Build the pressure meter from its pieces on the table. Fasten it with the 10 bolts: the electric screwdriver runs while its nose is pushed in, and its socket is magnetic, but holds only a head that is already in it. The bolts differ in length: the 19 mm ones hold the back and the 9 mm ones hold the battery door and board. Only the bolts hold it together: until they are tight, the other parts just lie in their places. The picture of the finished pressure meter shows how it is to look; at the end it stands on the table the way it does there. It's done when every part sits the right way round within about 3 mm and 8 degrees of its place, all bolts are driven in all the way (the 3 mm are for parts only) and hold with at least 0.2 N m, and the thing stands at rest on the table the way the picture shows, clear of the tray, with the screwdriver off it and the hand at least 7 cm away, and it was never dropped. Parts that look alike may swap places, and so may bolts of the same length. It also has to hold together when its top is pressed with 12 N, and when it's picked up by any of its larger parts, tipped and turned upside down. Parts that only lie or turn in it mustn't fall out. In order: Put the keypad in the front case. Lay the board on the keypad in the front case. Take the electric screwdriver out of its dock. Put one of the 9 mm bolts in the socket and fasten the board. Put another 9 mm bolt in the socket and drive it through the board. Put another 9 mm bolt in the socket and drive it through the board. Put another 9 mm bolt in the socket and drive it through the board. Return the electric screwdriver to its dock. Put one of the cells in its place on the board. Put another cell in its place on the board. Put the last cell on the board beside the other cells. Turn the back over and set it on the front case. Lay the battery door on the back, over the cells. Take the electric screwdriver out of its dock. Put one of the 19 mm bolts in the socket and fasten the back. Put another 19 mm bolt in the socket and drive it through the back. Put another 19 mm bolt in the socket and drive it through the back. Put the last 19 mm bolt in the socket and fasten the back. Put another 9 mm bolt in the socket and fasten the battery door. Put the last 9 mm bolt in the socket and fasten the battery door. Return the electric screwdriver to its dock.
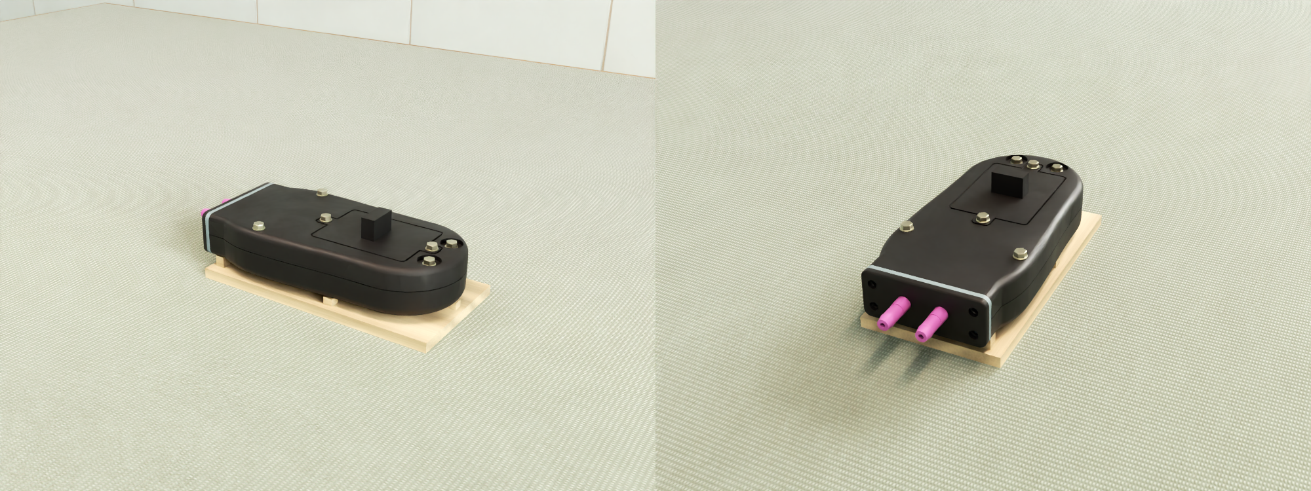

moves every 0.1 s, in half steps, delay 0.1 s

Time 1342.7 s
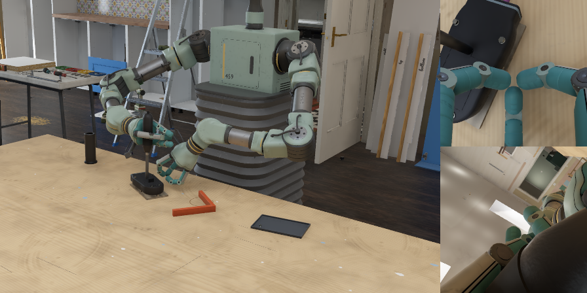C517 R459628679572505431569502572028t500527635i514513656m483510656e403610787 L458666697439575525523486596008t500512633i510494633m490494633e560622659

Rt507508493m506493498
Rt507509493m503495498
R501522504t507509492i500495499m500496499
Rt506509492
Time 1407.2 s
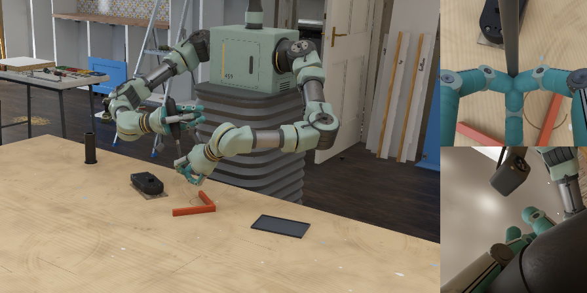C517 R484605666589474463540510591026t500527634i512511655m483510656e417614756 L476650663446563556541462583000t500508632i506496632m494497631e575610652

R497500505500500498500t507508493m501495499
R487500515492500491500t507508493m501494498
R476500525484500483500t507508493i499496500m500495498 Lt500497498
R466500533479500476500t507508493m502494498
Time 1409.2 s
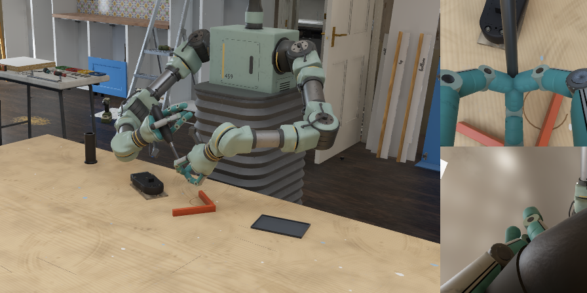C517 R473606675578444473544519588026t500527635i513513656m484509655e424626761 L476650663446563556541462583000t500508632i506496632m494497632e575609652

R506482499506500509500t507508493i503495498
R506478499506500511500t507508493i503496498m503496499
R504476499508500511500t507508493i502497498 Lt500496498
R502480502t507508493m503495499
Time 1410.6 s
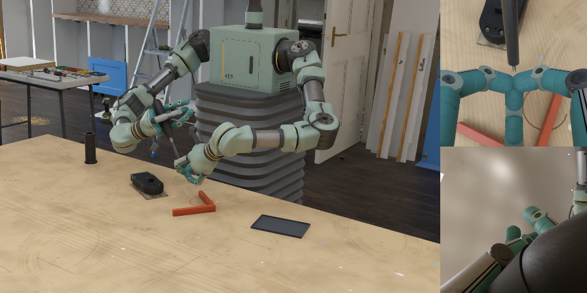C517 R474603675581450470543517589026t500527634i513513655m484508656e420623762 L476650663446563556541462583000t500507632i505496632m495498632e575609652

Rt508508493i498497500m501496499
Rt508508493m501495499
Rt508508493
Rt508508493i499497500
Rt508508493
Rt508508493i498496500
Rt508508493
Rt508508493i497495499m501497499
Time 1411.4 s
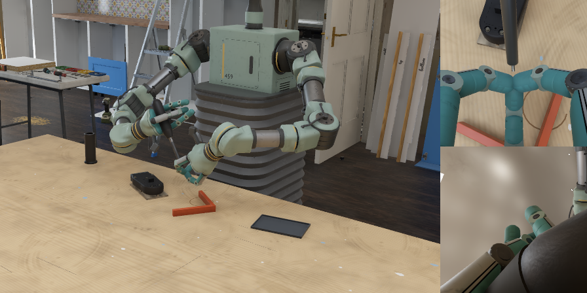C517 R474603675581450470543517589027t500527635i515514656m485507655e420623762 L476650663446563556541462583000t500507632i505496632m495498632e575609652

Rt508508493
Rt508508493i496494499
Rt508508493m502496499
Rt508508493m501497500
Rt508508493i495493498
Rt508508493i494492497m502497500
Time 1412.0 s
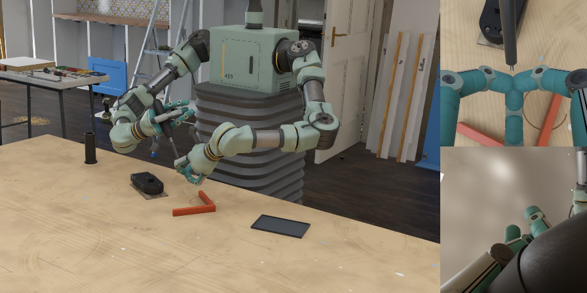C517 R474603675581450470543517589027t500527635i514514656m485508655e420623762 L476650663446563556541462583000t500507632i505496632m495498632e575609652

Rt508508493m502496500
Rt508508493i500496499m502496499
Rt508508493m501496499
Rt508508493i502498500m503494499
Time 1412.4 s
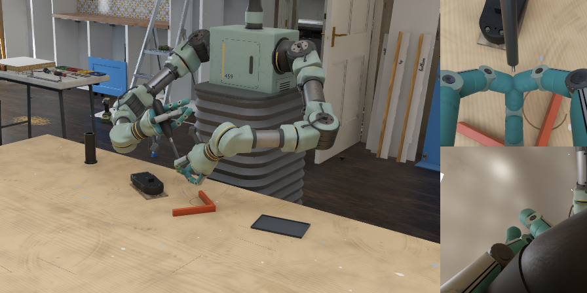C517 R474603675581450470543517589025t500527635i510511654m484510656e420623762 L476650663446563556541462583000t500507632i505496632m495498632e575609652

Rt508508493m503494499
Rt508508493i501497500m501495499
Rt508508493m501495499
Rt508508493m499496499
Rt508508493i500497500m499496499
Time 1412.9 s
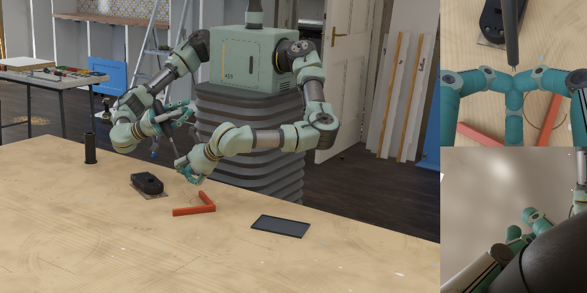C517 R474603675581450470543517589025t500527634i512512655m485509656e420623762 L476650663446563556541462583000t500507632i505496632m495498632e575609652

Rt508508493m500495498
Rt508508493
Rt508508493i499496500m502494498
Rt508508493
Rt508508493i499497500m500496500
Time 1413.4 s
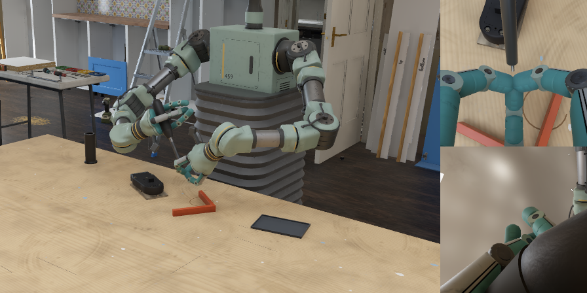C517 R474603675581450470543517589023t500527634i513512655m487506654e420623762 L476650663446563556541462583000t500507632i505496632m495498632e575609652

Rt508508493
Rt508508493i499497500m500496500
Rt508508493i500496500
Rt508508493i501497500m500497500
Rt508508493i499495499m499497500
Rt508508493i497494499m498498500
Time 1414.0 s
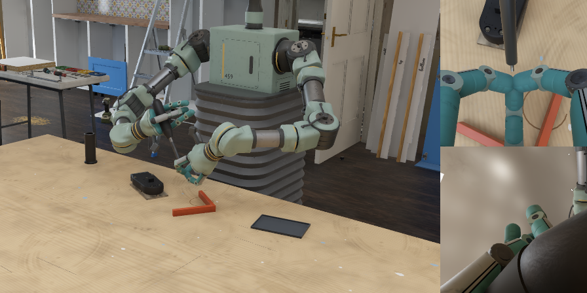C517 R474603675581450470543517589026t500527635i515514656m487507655e420623762 L476650663446563556541462583000t500507632i505496632m495498632e575609652

R500494502t508508493i497494499m497498501
R493488505502502500500t508508493
R483482507504502499500t508508493i497494498m498498500 L502498502
R470486502512508500500t508508493i499495499 L511498492t500496497i495504495m505502496
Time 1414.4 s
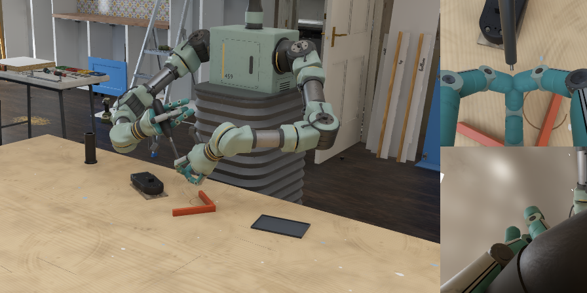C517 R472602675581450469544516589027t500527635i513513656m483509656e420623763 L476650663446563556541462583000t500507632i505496632m495498632e575609652

R458498494520512498500t508508493i497494498m501496499 L517500482496498503500t500501499i501501498m499499499
R446508484530518498500t508508493i500495499 L510506490489492506500t500504500i505499500m496497500
R437516480536522497500t508508493i500496499m501496500 L495512507480484512500t500505501m495497501
R432522477540524496500t508508493i501496498 L479518529472478516500
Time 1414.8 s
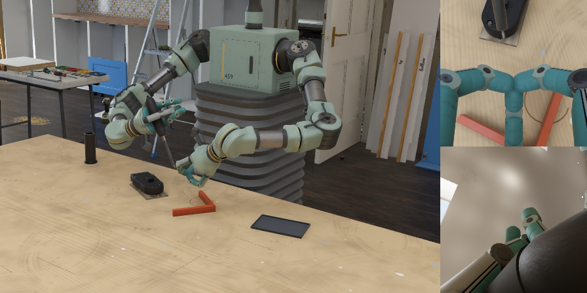C517 R465603672578454457550504586026t500527635i512512656m483509656e416621768 L477651661443564552539466585004t500511632i509495632m492495632e578610652

R432524477542526496500t508508493 L469522541467474521500
R432526477542526496500t508508493i502496498m503495498 L465524548466474523500i501499500
R434526476542526496500t508508493i502496498m505494498 L463526548466474523500
R440536477538522497500t508508493i502497498m502495498 L463526548468474523500
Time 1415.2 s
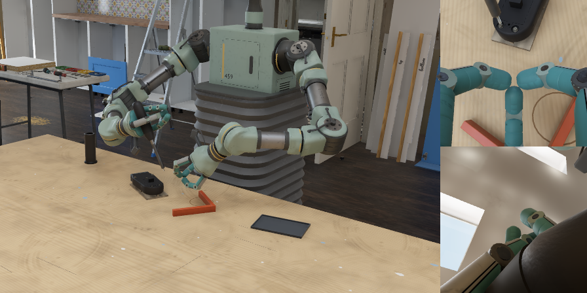C517 R454608667568465436562483576022t500527635i511510653m486508655e412619774 L471656668430565529528488595008t500512633i510494632m490495633e583616656

R449548479532520498500t508508493i502498499 L460526547470476522500
R465554487522514498500t508508493 L459524539477480517500
R480554494t508508493i504500502m500496499 L455524531484486513500
R494544501t508508493m501495499 L457522519
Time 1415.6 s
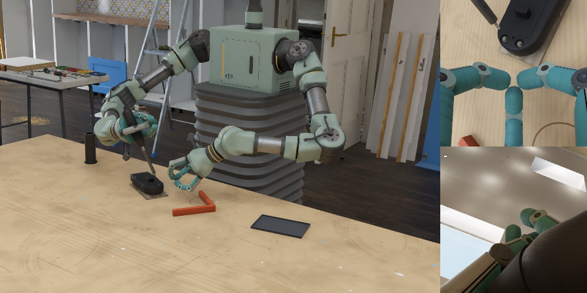C517 R448616665563471428567474569023t500527634i512510652m487507654e411619777 L465660672422561515520501598008t500512633i510494632m490495633e581624661

R500534502t508508493i501499501 L462522514
R502520502502500502500t508508493m500496500 L475514507
R502510502t508508493i499498501 L487508505498500500500
Rt508508493m499497500
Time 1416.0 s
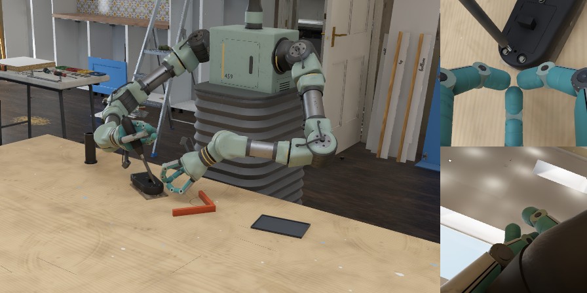C517 R447621665563472427567473569023t500527635i513512654m487507655e413621776 L460663674421560513518503598008t500512633i510494632m490494633e577627663

Rt508508493i499498500m498498501 L500498502
Rt508508493i498497500m497498501
Rt508508493m497498500
Rt508508493m502495499
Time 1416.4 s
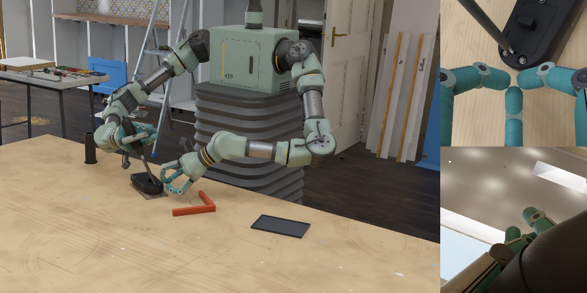C517 R448621665563472428567473569027t500527635i513513655m483509656e413621776 L460663674421560513518503598008t500512633i510494632m490494633e577627663

Rt508508493i500498500m505493498
Rt508508493m506493498
Rt508508493m499497499
Rt508508493i499497500
Rt508508493
Rt508508493i498496500m498497499
Rt508508493m498498499
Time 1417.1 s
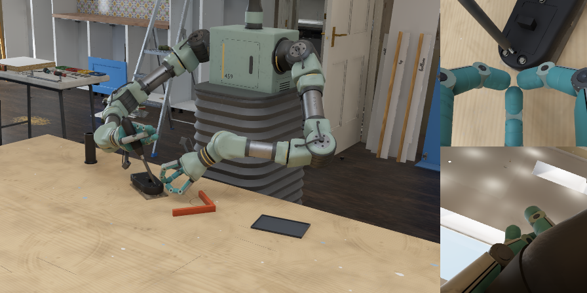C517 R448621665563472428567473569028t500527635i515515656m485509656e413621776 L460663674421560513518503598008t500512633i510494632m490494633e577627663

Rt508508493i499496500m498498499
Rt508508493m498498498
Rt508508493i497495499m503494497
Rt508508493i496494499m500495497
Rt508508493m496498499
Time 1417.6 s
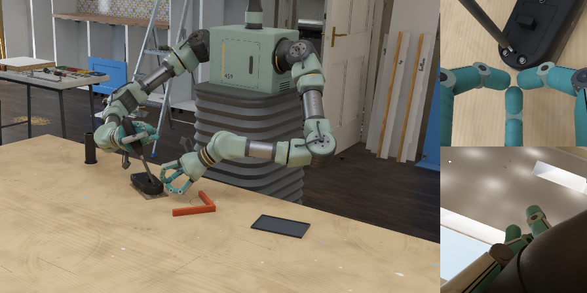C517 R448621665563472428567473569025t500527635i514514656m487506653e413621776 L460663674421560513518503598008t500512633i510494632m490494633e577627663

Rt508508493i497494498m493500501
Rt508508493m491502502
Rt508508493i499495499m497498501
Rt508508493i499496499m500497500
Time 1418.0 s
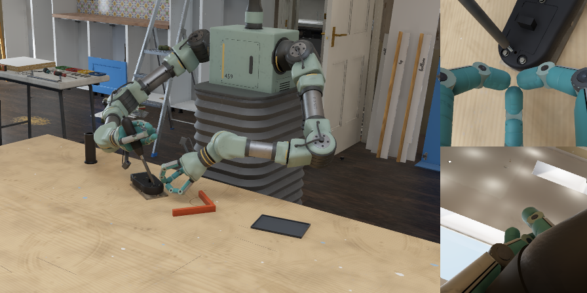C517 R448621665563472428567473569027t500527635i512512655m481509655e413621776 L460663674421560513518503598008t500512633i510494632m490495633e577627663

Rt508508493i499496499
Rt508508493m502497500
Rt508508493
Rt508508493
Rt508508493i501498500m499498500
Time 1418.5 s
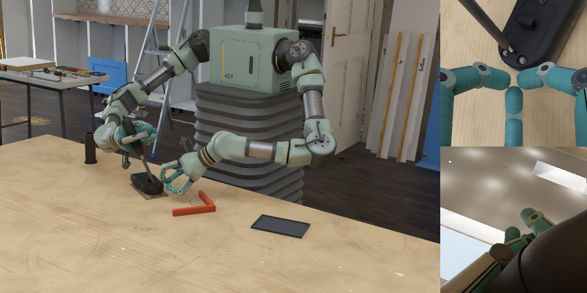C517 R448621665563472428567473569026t500527635i511511654m483509656e413621776 L460663674421560513518503598008t500512633i510494632m490494633e577627663

Rt508508493m500498500
Rt508508493
Rt508508493
Rt508508493i500498501m502496499
Rt508508493
Rt508508493m503496499
Rt508508493i500497500m501496500
Rt508508493i497496499
